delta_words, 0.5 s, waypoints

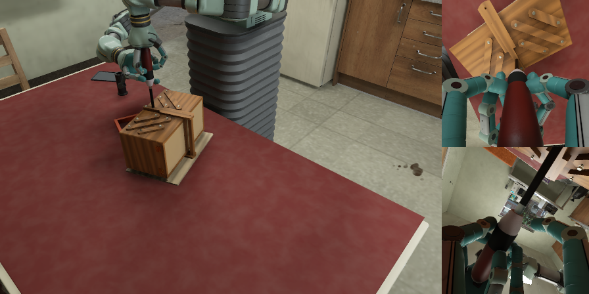R -232 533 1086, 75 10 -66, 66 0 75, 53, tips 0 -38 147, 29 17 146, -26 18 146. L -239 514 1077, 2 100 -2, -36 -1 -93, 25, tips 0 23 132, 18 -9 131, -17 -8 131. Base. Camera 835, 0 61 79, 100 1 0

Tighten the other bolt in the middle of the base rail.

R up 1 near 1 tipaway 0 open 2t500506501i504502501m491500501 L down 4 tipaway 0 close 15t500485491i481512484m516510488 B500500500
